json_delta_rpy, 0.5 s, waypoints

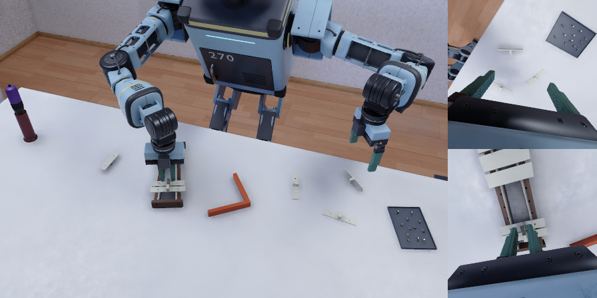R 589 -58 58, -1 -1 -100, -37 93 0, 20. L 430 480 182, 0 -1 -100, 87 50 -1, 110. Base. Camera 1373 397 965, -70 -25 -67, -33 94 0

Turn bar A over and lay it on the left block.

{"right": {"position": {"x": -35.3, "y": -53.0, "z": 32.6}, "rotation": {"roll": 0.0, "pitch": -0.3, "yaw": -11.6}, "grip": 0.33}, "left": {"position": {"x": -0.1, "y": -0.1, "z": 0.1}}}
